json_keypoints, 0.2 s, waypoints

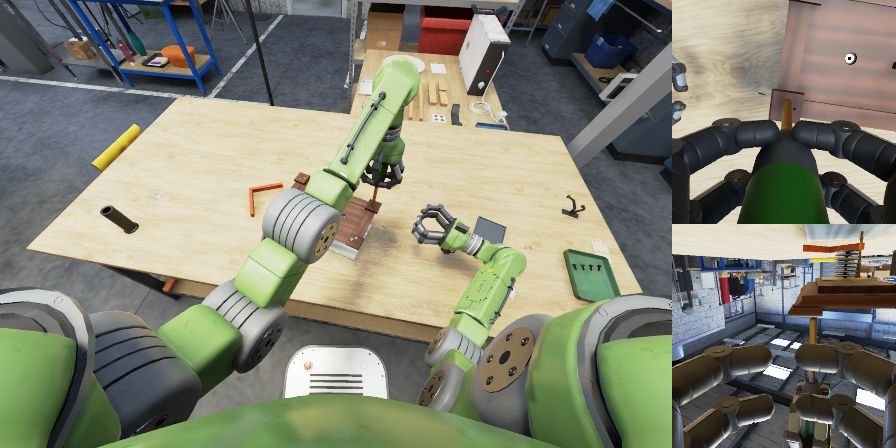R 509 -240 137, 57 82 -1, -82 57 0, 13, tips 18 -14 130, 18 15 131, -18 15 130, -18 -14 130. L 550 -112 244, -1 -3 -100, 34 94 -3, 6, tips 19 12 129, 18 -11 130, -18 -7 129, -18 10 129. Base. Camera 103 -2 717, 55 1 -84, 1 -100 0
{"right": {"points": [440.5, -338.4, 137.5, 522.7, -249.3, 136.6, 495.5, -230.4, 136.6], "thumb": [18.4, -14.3, 130.5], "index": [18.4, 14.8, 130.5], "middle": [-18.4, 14.5, 130.4], "ring": [-18.4, -14.5, 130.4]}, "left": {"points": [550.4, -108.4, 363.6, 554.2, -99.6, 243.3, 545.2, -124.5, 244.1], "thumb": [18.8, 11.6, 129.3], "index": [18.4, -10.9, 130.1], "middle": [-18.4, -7.1, 129.2], "ring": [-18.4, 10.2, 129.1]}, "base": [0.0, 0.0, 0.000]}

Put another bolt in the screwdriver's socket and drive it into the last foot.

{"right": {"points": [440.6, -337.9, 137.6, 522.7, -248.8, 136.7, 495.7, -230.0, 136.7], "thumb": [18.4, -14.1, 130.5], "index": [18.4, 14.9, 130.4], "middle": [-18.4, 14.6, 130.1], "ring": [-18.4, -14.8, 130.1]}, "left": {"points": [550.2, -108.8, 360.8, 552.9, -102.6, 240.6, 546.1, -121.4, 241.1], "thumb": [18.3, 0.3, 121.0], "index": [17.4, 13.1, 108.1], "middle": [-19.4, 9.9, 118.1], "ring": [-19.4, -12.8, 109.2]}, "base": [0.0, -0.1, 0.000]}
